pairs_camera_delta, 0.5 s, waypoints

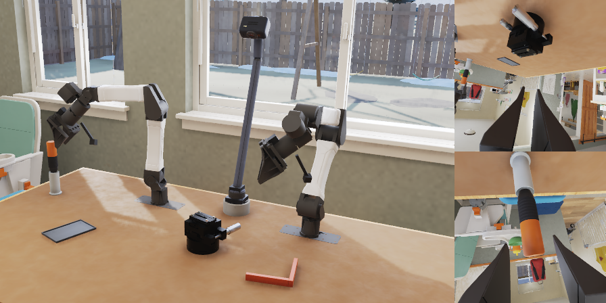R -644 -30 1898, -71 64 31, -17 28 -95, 62. L 104 85 1471, -81 57 14, 3 28 -96, 17. Camera 728, 2 -96 -28

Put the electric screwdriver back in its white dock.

done
